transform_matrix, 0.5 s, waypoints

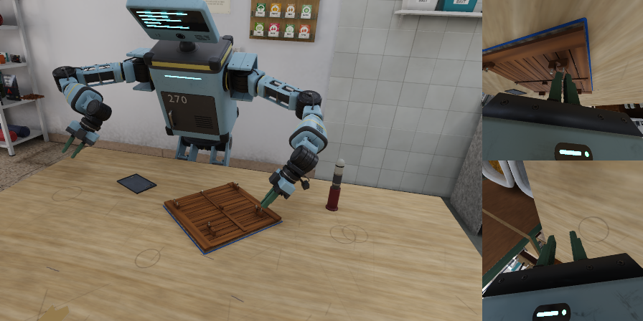R 491 -352 134, 45 -45 -77, -24 77 -59, 28. L 519 455 70, 19 -54 -82, 95 31 2, 6. Base. Camera 1441 574 646, -89 -20 -41, -24 97 4
right matrix: -0.858 -0.238 0.455 0.491 -0.452 0.770 -0.450 -0.352 -0.243 -0.592 -0.768 0.134; gripper: 0.028
left matrix: -0.249 0.949 0.194 0.519 0.784 0.315 -0.536 0.455 -0.569 0.019 -0.822 0.070; gripper: 0.006
base: 0.000 0.000 0.000

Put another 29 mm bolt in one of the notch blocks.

right matrix: -0.858 -0.238 0.456 0.492 -0.453 0.770 -0.450 -0.352 -0.244 -0.592 -0.768 0.135
left matrix: -0.249 0.949 0.194 0.518 0.783 0.315 -0.536 0.455 -0.570 0.019 -0.822 0.060; gripper: 0.000
